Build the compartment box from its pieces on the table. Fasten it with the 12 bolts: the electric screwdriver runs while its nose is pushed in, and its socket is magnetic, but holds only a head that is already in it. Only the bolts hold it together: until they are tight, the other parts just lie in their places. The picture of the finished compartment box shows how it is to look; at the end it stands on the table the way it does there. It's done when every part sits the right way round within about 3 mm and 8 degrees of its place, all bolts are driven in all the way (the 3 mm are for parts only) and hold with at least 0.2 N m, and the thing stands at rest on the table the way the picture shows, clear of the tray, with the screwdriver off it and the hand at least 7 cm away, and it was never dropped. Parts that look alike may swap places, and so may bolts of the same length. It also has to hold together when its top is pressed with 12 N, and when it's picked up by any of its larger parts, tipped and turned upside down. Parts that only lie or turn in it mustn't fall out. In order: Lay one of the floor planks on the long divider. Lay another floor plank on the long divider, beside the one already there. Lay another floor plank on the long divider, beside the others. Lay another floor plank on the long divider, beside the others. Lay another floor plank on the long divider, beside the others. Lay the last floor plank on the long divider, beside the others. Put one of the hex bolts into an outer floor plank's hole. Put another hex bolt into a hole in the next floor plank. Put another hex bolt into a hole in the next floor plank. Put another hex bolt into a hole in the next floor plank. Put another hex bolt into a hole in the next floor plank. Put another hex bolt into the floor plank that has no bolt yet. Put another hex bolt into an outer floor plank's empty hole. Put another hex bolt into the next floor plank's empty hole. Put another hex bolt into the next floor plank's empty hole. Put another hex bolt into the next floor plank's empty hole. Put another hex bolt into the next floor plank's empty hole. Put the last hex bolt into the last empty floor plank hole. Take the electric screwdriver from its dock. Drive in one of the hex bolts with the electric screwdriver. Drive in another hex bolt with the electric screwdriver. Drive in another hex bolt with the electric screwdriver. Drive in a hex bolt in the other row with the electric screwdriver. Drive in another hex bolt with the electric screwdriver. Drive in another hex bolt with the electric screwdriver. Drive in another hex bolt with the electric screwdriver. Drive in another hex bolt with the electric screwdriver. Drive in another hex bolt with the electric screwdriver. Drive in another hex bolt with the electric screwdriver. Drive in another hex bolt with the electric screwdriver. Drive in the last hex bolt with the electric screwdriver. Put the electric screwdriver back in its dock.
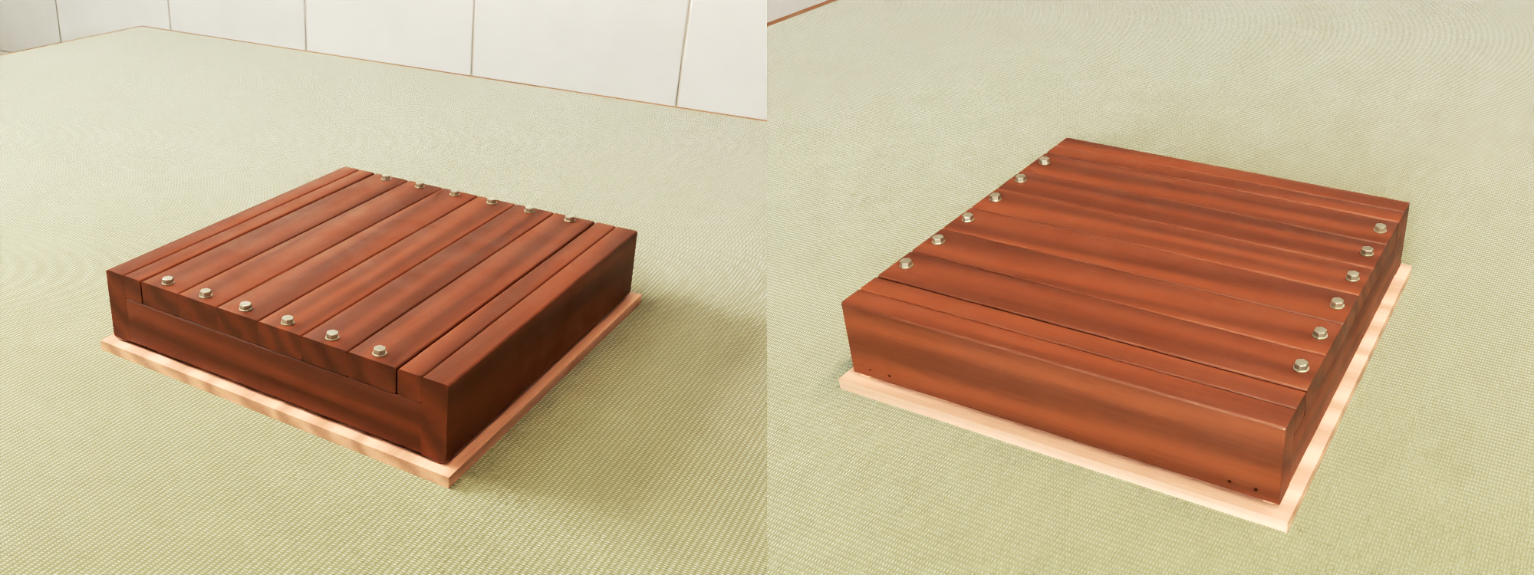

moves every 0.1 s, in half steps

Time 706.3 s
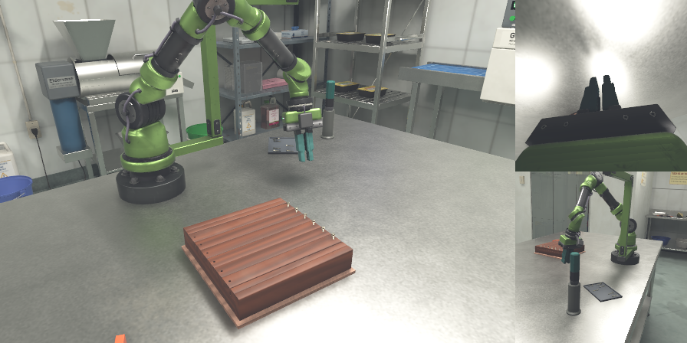C524 R532596479512596477597493522011e479498446

R505508608513444501500e528522516
R501508609511442502500
R498506607511444504500
R494506608509444504500
R490506607510444506500e533532527
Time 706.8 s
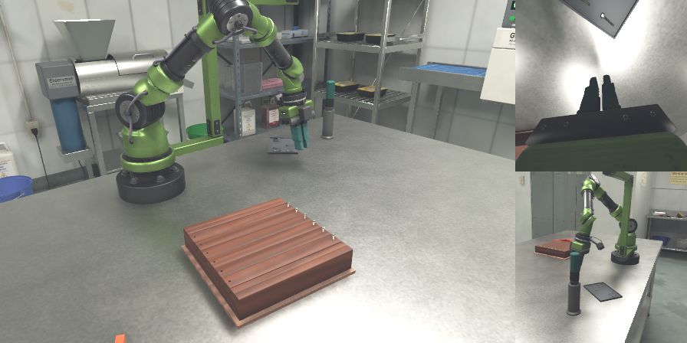C524 R532598508517598494574491567011e487504453

R486506606510444506500
R483506605510444506500
R479506605508444506500
R475506602506444509500e532542548
R472506601506444509500
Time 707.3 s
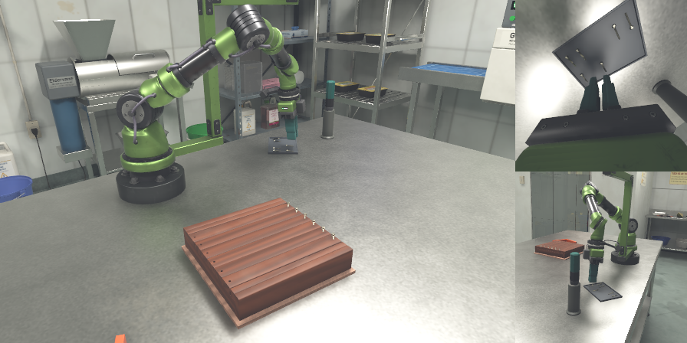C524 R527599536510599509531489594011e496513464

R474506592506448507500
R478506581504454507500
R483504559503466505500
R487502540503478503500
R494502520
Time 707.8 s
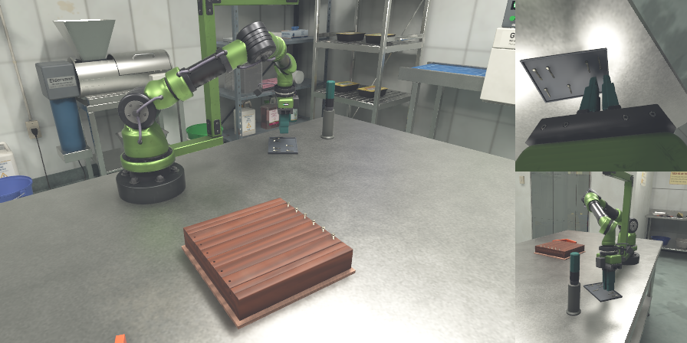C524 R521601555500599514496486599011e499521476

R497502507500496500500
hold
hold
hold
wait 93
R500498500500498500500
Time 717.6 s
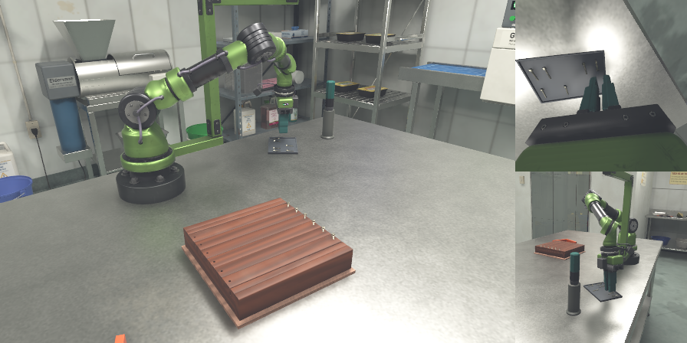C524 R521601556499599514494486599011e499521477

R500494500500494500500
R499490496500482500500
R498488492498466500500e504504493
R497492488498448500500
R497498486498434499500
